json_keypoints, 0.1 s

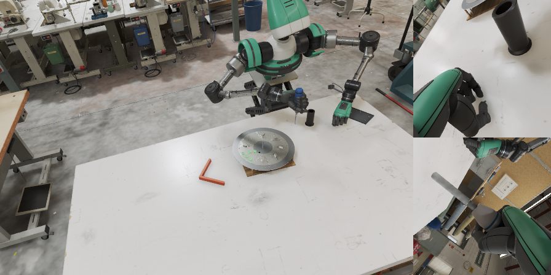R 631 -142 244, 98 17 -8, -18 98 -13, 0, tips 35 64 103, 20 37 69, 6 36 69, -9 32 64, -22 30 62. L 534 120 0, -1 0 -100, -60 80 1, 2, tips 18 -35 106, 18 -60 108, 7 -44 74, -10 -40 66, -21 -39 60. Base. Camera 1562 -770 1064, -75 12 -66, 26 96 -13
{"right": {"points": [513.1, -161.7, 253.6, 632.8, -151.4, 245.5, 629.2, -131.9, 242.9], "thumb": [35.2, 63.9, 102.6], "index": [19.8, 37.3, 68.8], "middle": [5.5, 36.2, 68.6], "ring": [-9.1, 31.6, 64.3], "little": [-21.6, 30.2, 62.1]}, "left": {"points": [534.9, 119.7, 120.1, 527.4, 128.7, 0.2, 540.7, 110.9, 0.1], "thumb": [17.6, -34.5, 106.3], "index": [18.3, -59.8, 107.8], "middle": [6.6, -43.7, 74.0], "ring": [-9.6, -40.2, 66.2], "little": [-21.1, -39.0, 59.8]}, "base": [0.0, 0.0, 0.000]}

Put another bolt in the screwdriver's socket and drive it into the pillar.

{"right": {"points": [512.8, -161.7, 254.9, 632.5, -151.4, 246.1, 628.9, -131.9, 243.5], "thumb": [34.2, 65.9, 101.7], "index": [20.8, 44.4, 55.9], "middle": [5.2, 43.2, 56.6], "ring": [-11.0, 41.5, 54.3], "little": [-21.5, 39.1, 48.2]}, "left": {"points": [534.0, 120.4, 115.9, 526.6, 129.4, -4.0, 539.9, 111.7, -4.1], "thumb": [16.9, -33.8, 106.8], "index": [17.9, -60.0, 108.4], "middle": [6.6, -43.7, 74.2], "ring": [-9.6, -40.2, 66.3], "little": [-20.9, -39.0, 59.9]}}
